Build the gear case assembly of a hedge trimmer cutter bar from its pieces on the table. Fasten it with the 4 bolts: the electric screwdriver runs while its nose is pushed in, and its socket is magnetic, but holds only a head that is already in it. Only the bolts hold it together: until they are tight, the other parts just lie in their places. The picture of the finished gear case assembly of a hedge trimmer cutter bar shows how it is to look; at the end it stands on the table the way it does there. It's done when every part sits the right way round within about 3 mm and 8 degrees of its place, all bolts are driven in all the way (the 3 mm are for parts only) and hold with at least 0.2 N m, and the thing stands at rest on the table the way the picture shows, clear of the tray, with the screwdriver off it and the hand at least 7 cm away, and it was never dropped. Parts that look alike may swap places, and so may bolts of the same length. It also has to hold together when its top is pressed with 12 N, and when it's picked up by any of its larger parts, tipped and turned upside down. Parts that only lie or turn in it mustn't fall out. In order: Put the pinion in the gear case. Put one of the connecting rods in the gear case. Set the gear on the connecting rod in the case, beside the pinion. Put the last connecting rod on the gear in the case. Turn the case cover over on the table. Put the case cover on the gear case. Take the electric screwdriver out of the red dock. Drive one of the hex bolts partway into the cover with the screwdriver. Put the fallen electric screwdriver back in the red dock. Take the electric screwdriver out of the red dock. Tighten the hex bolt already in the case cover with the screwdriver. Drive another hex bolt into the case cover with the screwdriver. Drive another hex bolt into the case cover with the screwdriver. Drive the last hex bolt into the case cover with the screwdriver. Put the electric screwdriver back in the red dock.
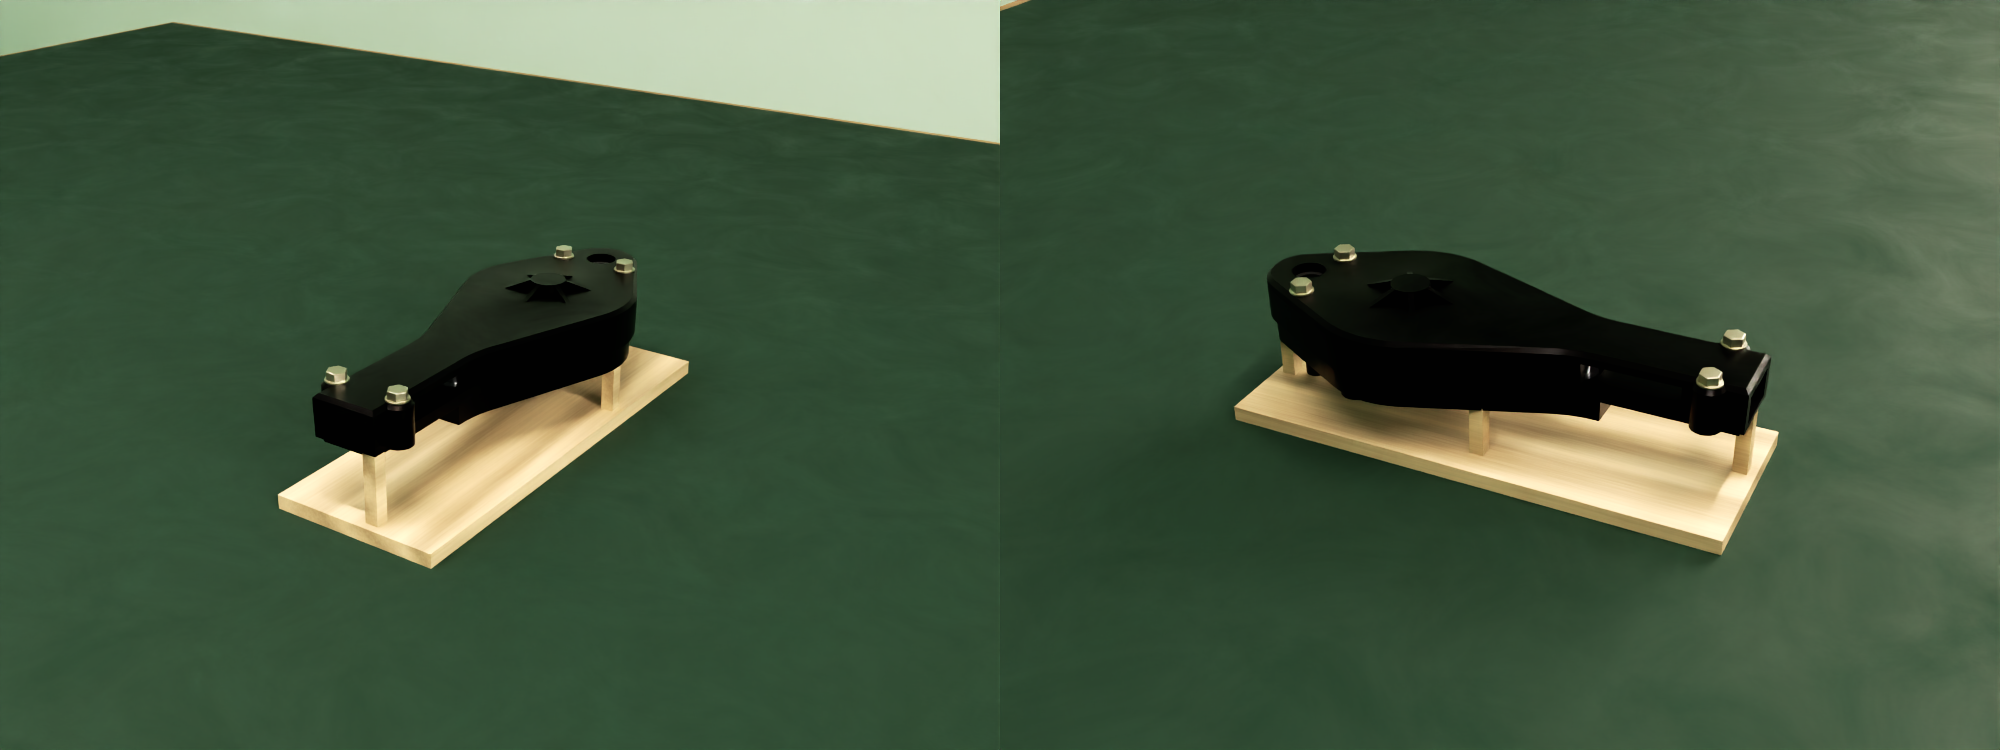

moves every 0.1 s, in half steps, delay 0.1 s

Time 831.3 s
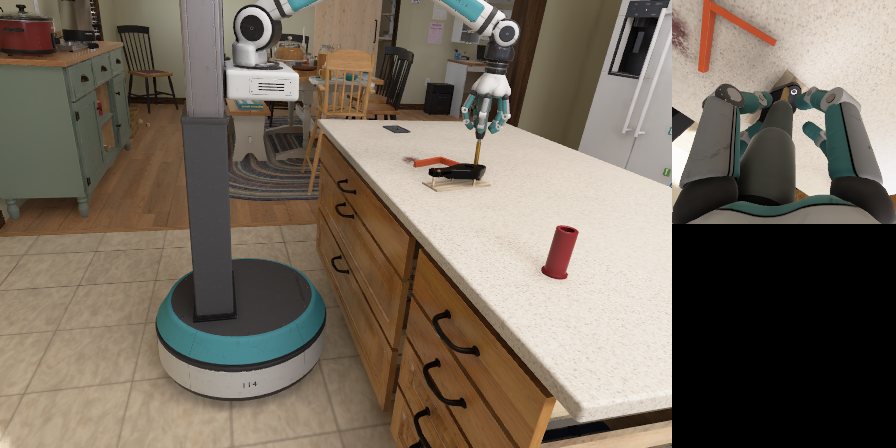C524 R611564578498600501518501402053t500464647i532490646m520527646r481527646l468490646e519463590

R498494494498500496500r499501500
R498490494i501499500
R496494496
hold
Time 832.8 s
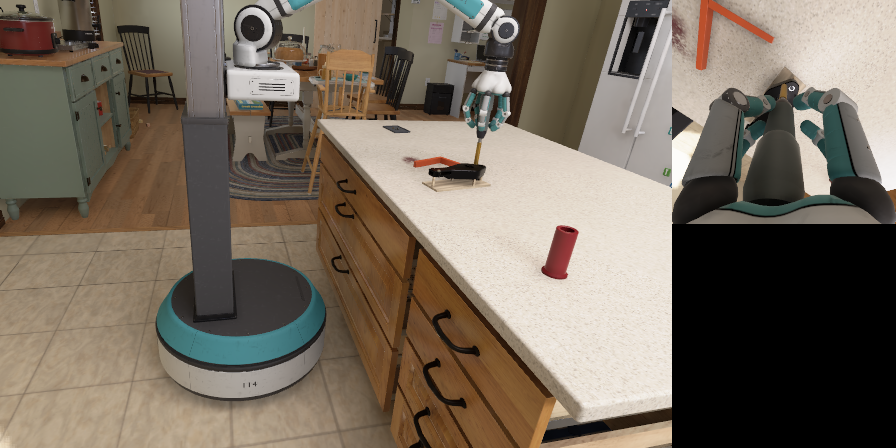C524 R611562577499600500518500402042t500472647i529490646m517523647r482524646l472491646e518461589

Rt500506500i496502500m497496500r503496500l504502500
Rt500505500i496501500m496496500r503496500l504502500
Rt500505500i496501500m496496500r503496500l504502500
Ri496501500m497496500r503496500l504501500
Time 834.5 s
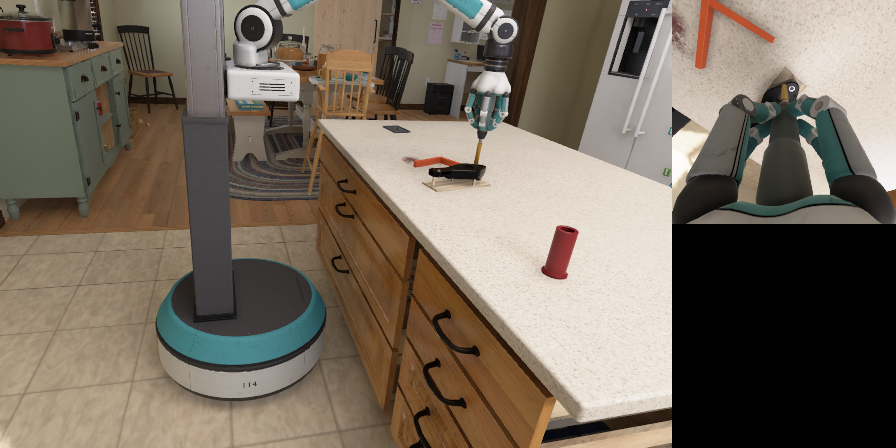C524 R611563577500600500521500402025t500480646i520493646m512517646r488516646l481494645e517460589

R496464494
R492458492500498500500
R494464492
R498474494
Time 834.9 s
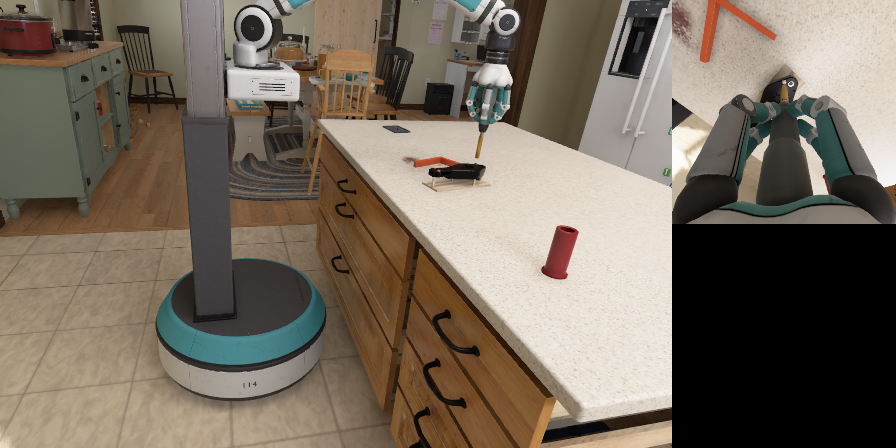C524 R610556576500600500524500403025t500480645i520493646m512517646r489516646l481494645e515457589

R498486498
R498492500
hold
hold
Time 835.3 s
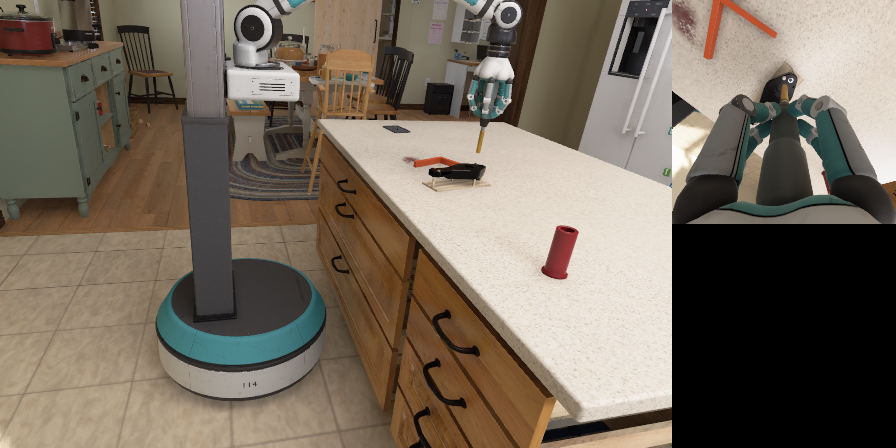C524 R610553575499600500524500403025t500480645i520493646m512517646r489516646l481494645e515457589

Rt500529480l538511468
hold
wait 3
Rr525467466l538512467
hold
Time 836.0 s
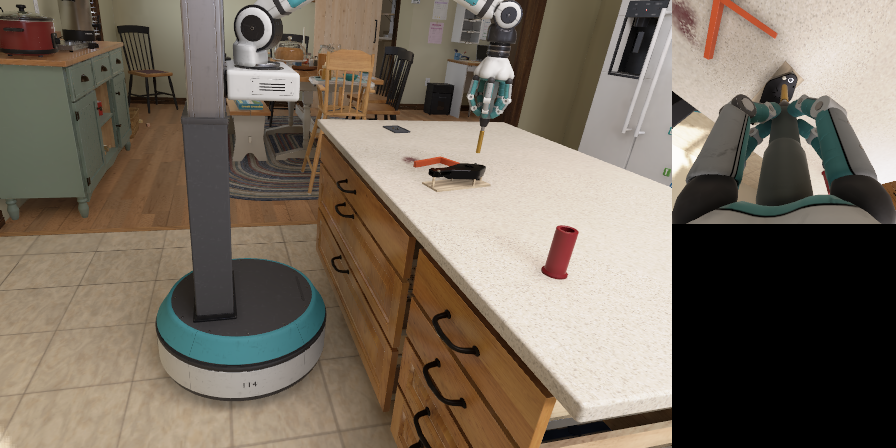C524 R610553575499600500524500403025t500480646i520493646m512517646r488516646l481494645e515457589

hold
hold
hold
Ri462515466
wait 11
Rl538511468
hold
hold
hold
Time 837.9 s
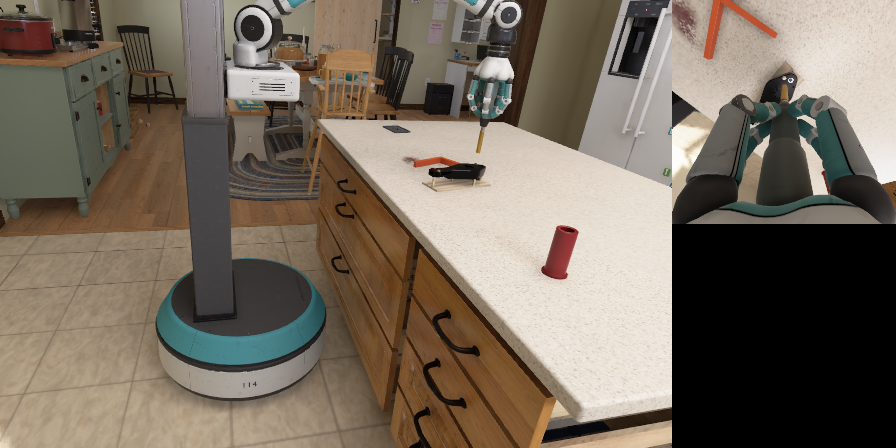C524 R610553575499600500524500403025t500480646i520494646m512517646r489516646l482494645e515457589

hold
hold
hold
Rr525467465
hold
hold
Rm476466466
hold
hold
hold
hold
Ri462515465
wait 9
Ri462516465
hold
hold
Rr526467465
hold
hold
Rt500528481
hold
hold
hold
hold
hold
hold
Rl537512468
Ri461515465
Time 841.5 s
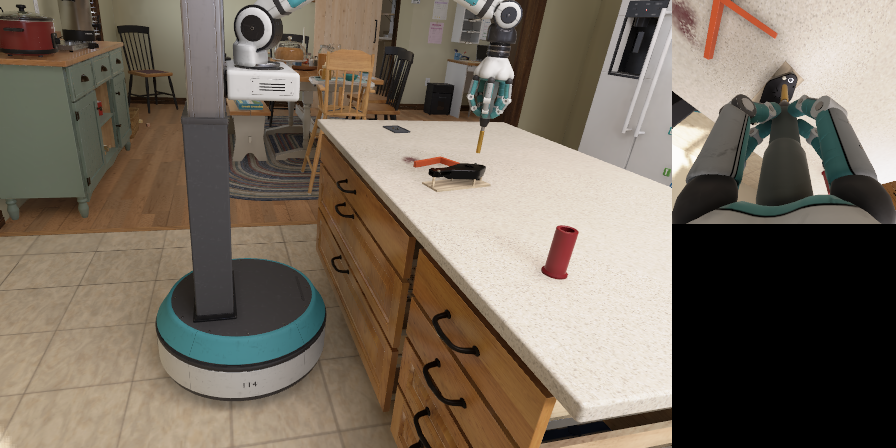C524 R610553575499600500524500403025t500480646i520494646m512517646r489516646l482494645e515457589

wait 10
Ri461516464
Rl538511468
hold
hold
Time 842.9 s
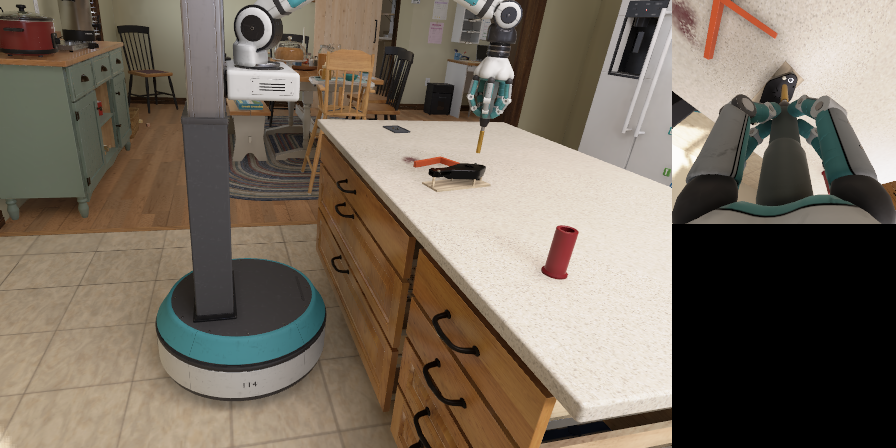C524 R610553575499600500524500403025t500480646i520494646m512517646r489516646l482494645e515457589

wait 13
Rl537511468
hold
R496496506500498500500
R493498516500496500500t500528482
R488498537500490498500m475465465r526467464
R483498559500484498500
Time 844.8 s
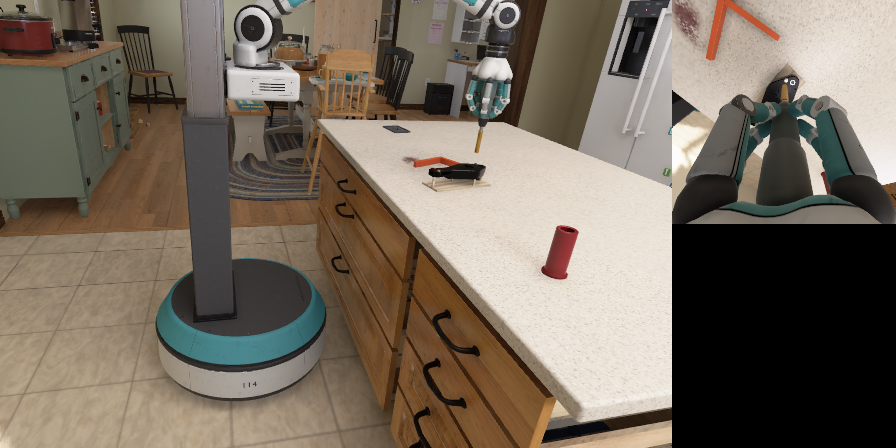C524 R609554579500600500527500404025t500480646i520494646m512517646r489516646l482494645e514455591

R476500579500478500500
R475502592500474500500
R473502596500472500500
R475502596500472500500
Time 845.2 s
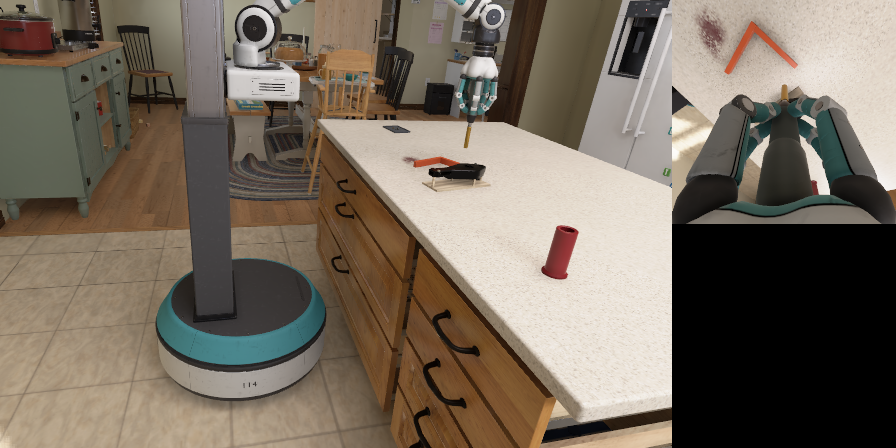C524 R605555598500600500545499411025t500480646i520494646m512517646r489516646l482494645e511451599

R477500597500470500500
R477500597500470500500
R477500597502472500500
R477502597502472500500
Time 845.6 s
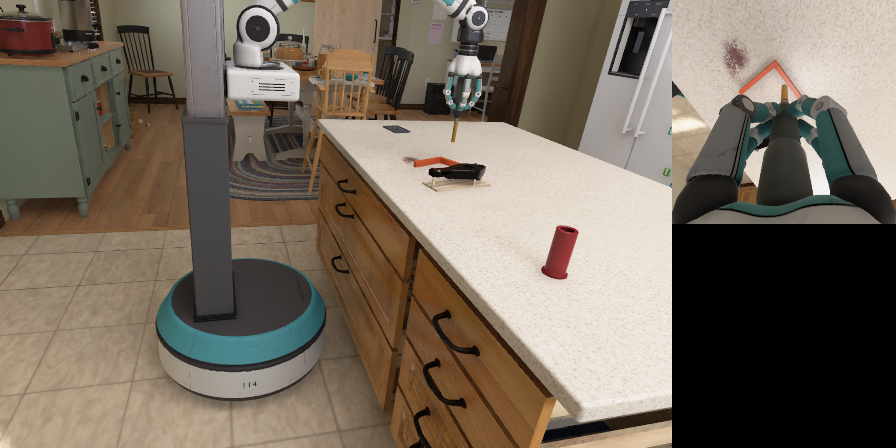C524 R600556620500600499563499423025t500480646i520494646m512517646r489516646l482494645e508449608

R477502597500472500500
R475504598500472500500i461517463m476465465
R475504596502472500500
R475504594502472500500
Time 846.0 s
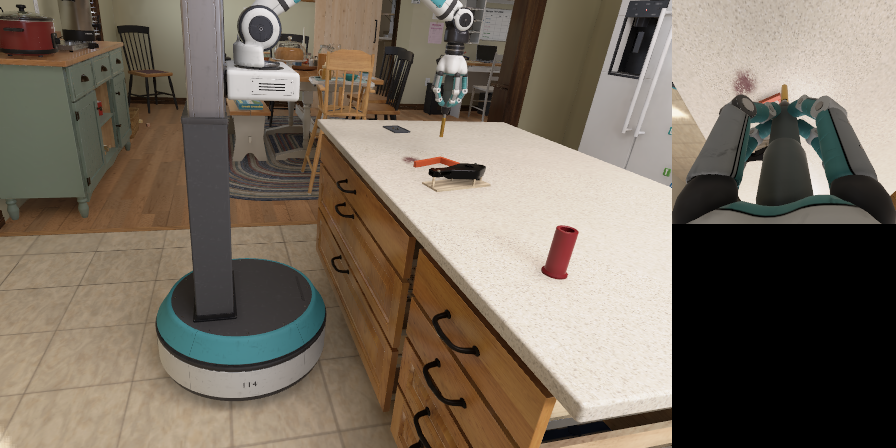C524 R595558642501600499579499438025t500480646i520494646m512517646r489516646l482494645e507449617

R477504593500472500500
R477504597500472500500
R475502600502472500500
R473500598502472500500
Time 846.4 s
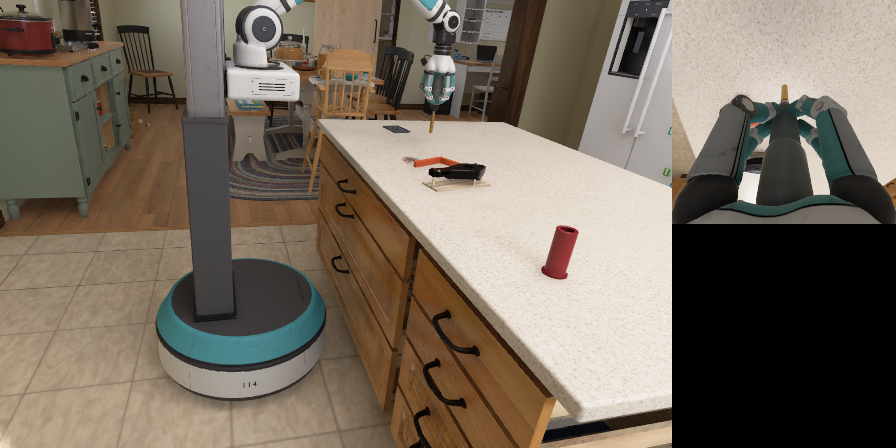C524 R590559664501600499590499456025t500480646i520494646m512517646r489516646l482494645e506452627

R473498596500470500500
R473502594500470500500
R475504594502472500500
R477502597502472500500
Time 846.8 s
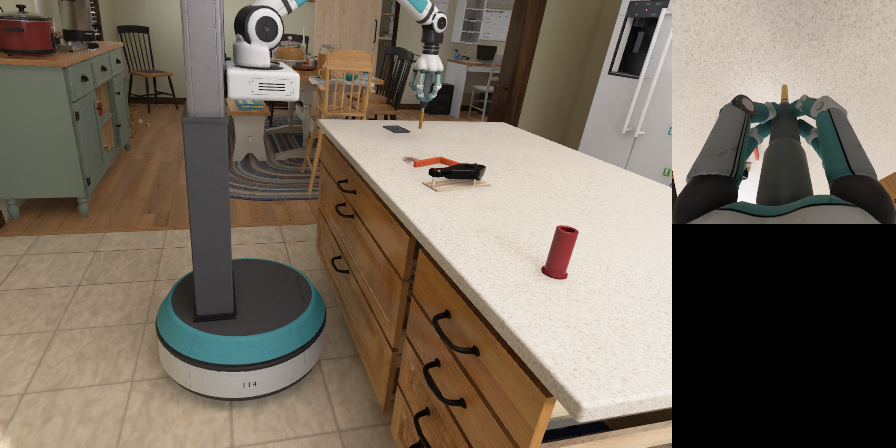C524 R585561685501600499597499477024t500480646i520494646m512517646r489516646l482494645e505456637

R477502597500472500500
R477502593500472500500
R479500583502474500500l537511469
R482496573502476500500
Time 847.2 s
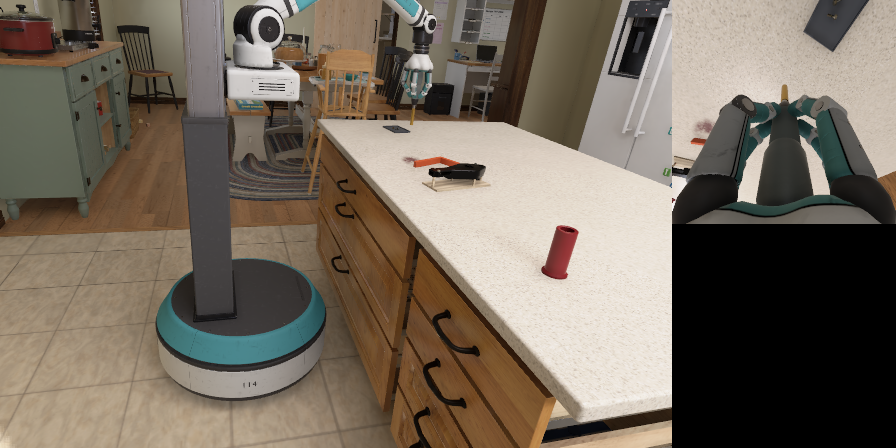C524 R580562706501600499600499498024t500480646i520494646m512517646r489516646l482494645e504465647

R485494555500482500500
R490494537500490500500
R495496518502494498500t500527482
R496496504
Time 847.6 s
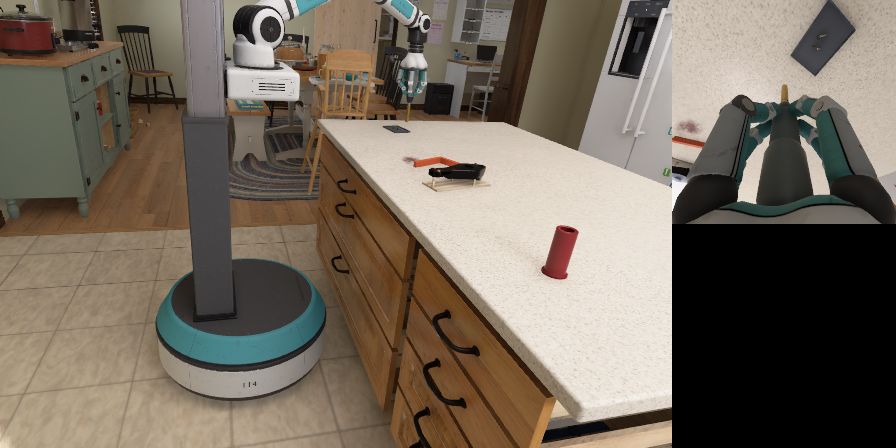C524 R578562716501600499600499508024t500480646i520494646m512517646r489516646l482494645e504470651

R498496498502500500500
hold
R498496496
hold
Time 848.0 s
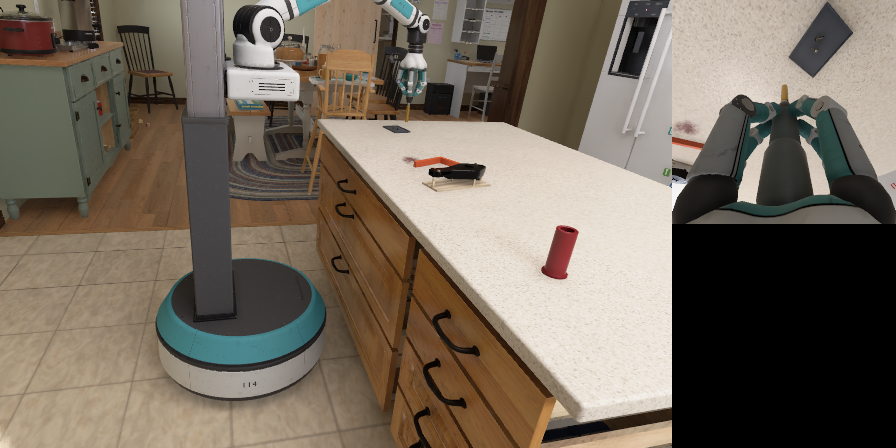C524 R578562716501600500600499508024t500480646i520494646m512517646r489516646l482494645e504469651

hold
Rm476464465
B500506500
B500518500
B500532500
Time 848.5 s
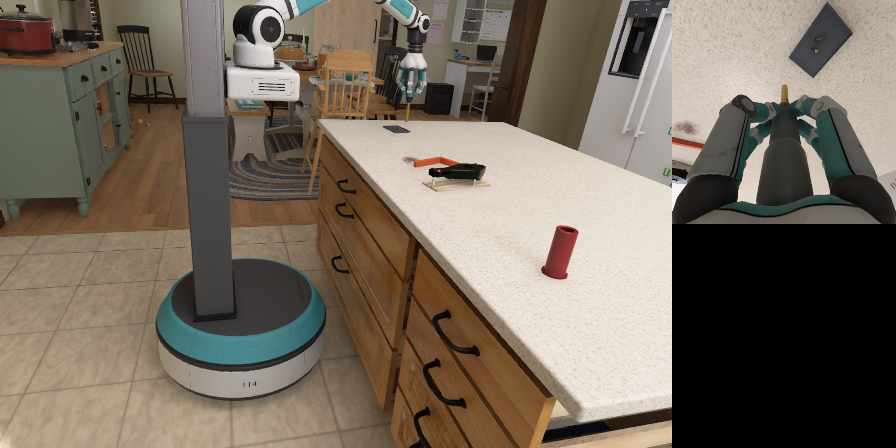C524 R578562717501600500600499508024t500480646i520494646m512517646r489516646l482494645e503469654

B499542500
B499545499
Ri461517462 B500542499
R502494494500500500500 B500532500
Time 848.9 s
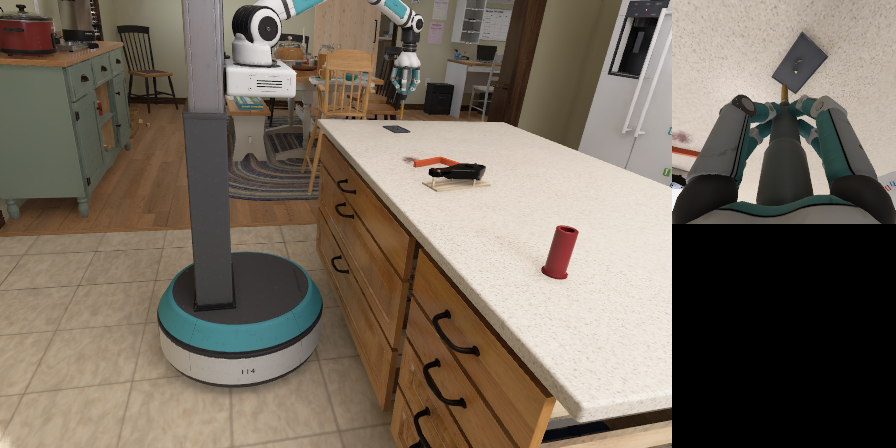C524 R573562735501600499600499508024t500480646i520494646m512517646r489516646l482494645e498469672

B500517500
hold
Rl536512469
hold
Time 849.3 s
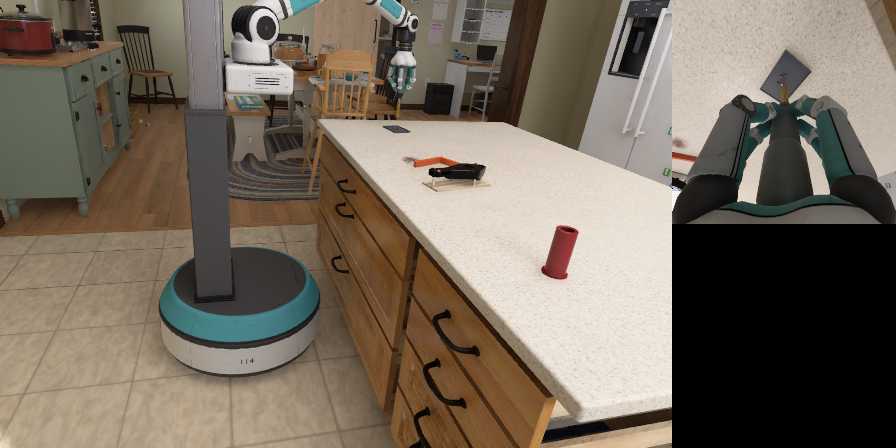C524 R572562741501600499600499508024t500480646i520494645m512517646r489516646l482494645e498469676

hold
hold
Rl536511469
R498494496
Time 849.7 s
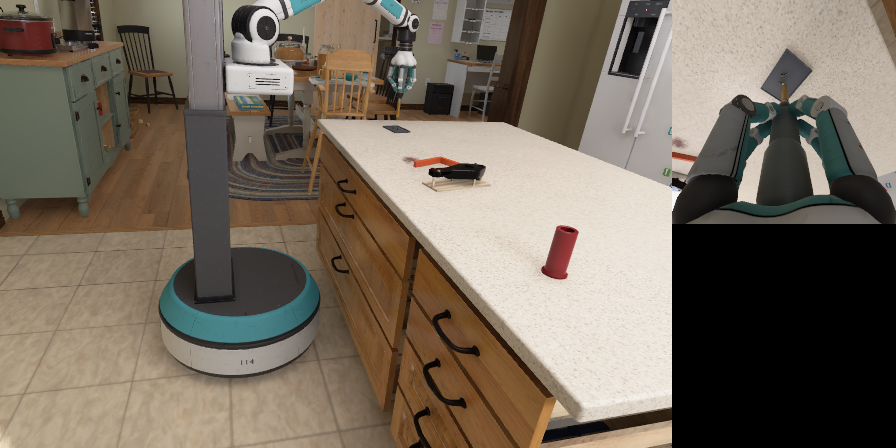C524 R572562741501600499600499508024t500480646i520494645m512517646r489516646l482494645e497470676

hold
hold
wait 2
R498500496
R498510496
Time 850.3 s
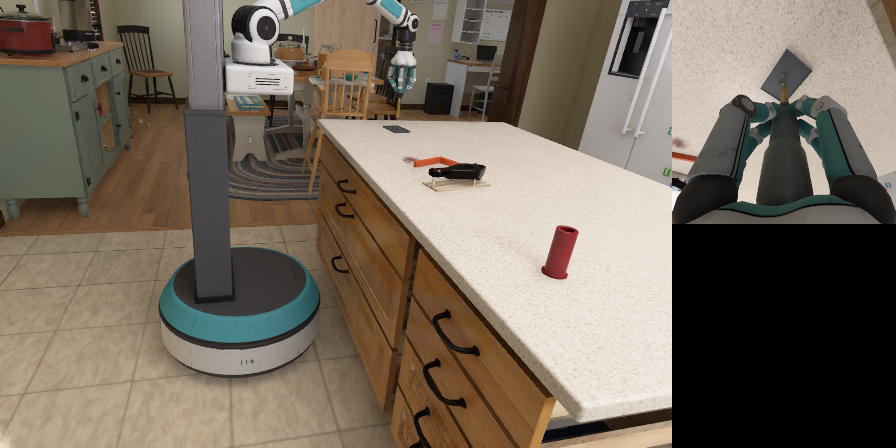C524 R572562741501600499600499508024t500480646i520494645m512517646r489516646l482494645e497470676

R498516496
R498518496m476464464
R498510498500500500500
hold
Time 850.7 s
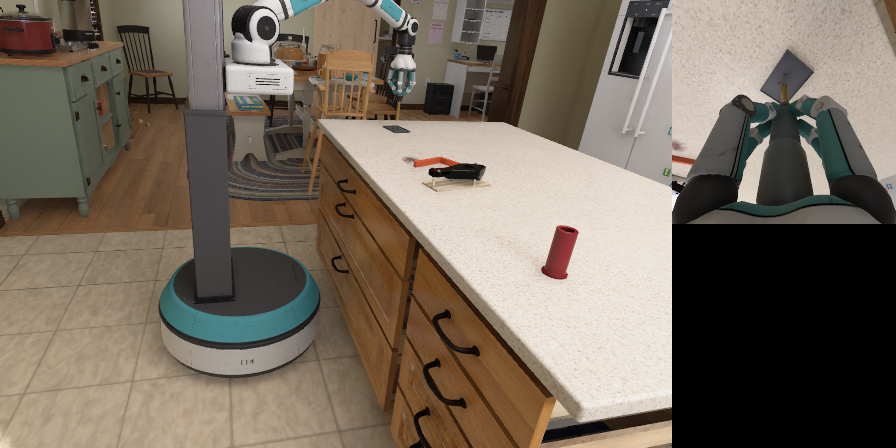C524 R572566741501600499600499508024t500480646i520494645m512517646r489516646l482494645e498471677

Rm476464465
Rr527468464l536511470
R498496496
hold
